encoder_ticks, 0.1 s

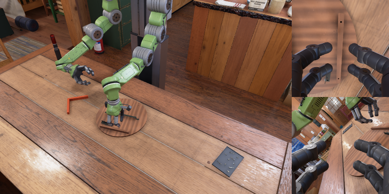R joints 17 -9 60 16 133 -133 69, 461 -63 931, 2 100 1, 73 -1 -69, 40, tips 18 -28 146, 18 28 146, -18 28 146, -18 -27 146. L joints 6 15 37 47 41 -122 -125, 588 258 848, 0 1 -100, 95 32 1, 23, tips 18 19 146, 18 -20 147, -18 -20 146, -18 20 147. Torso joints 739. Base. Camera 1112 807 1710, -61 -42 -68, -56 83 0
2244,1941,2736,2232,3559,535,2831,40,18,-28,146,18,28,146,-18,28,146,-18,-27,146,2121,2223,2466,2581,2517,659,620,23,18,19,146,18,-20,147,-18,-20,146,-18,20,147,739,0,0,2048

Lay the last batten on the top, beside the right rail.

2244,1941,2736,2232,3559,535,2831,40,18,-28,146,18,28,146,-18,28,146,-18,-28,146,2122,2220,2484,2579,2533,633,635,24,18,19,146,18,-20,146,-18,-20,146,-18,19,147,739,0,0,2048
